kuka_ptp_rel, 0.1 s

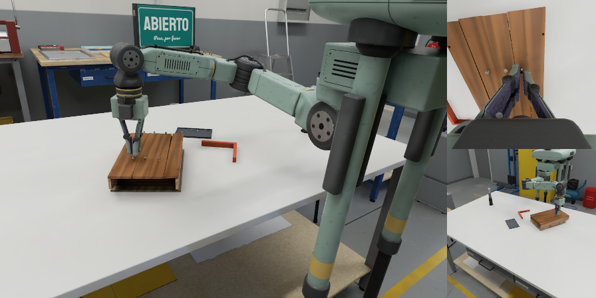R joints 7 96 -81 96 97 -98 -55, 621 347 100, 0 0 -100, 58 81 0, 6. Torso joints 587. Base. Camera -174 598 460, 75 -53 -40, -56 -83 5

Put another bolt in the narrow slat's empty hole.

PTP_REL {A1 0.00, A2 -0.04, A3 -0.03, A4 0.00, A5 -0.05, A6 0.03, A7 0.00}
GRIP(7.0)
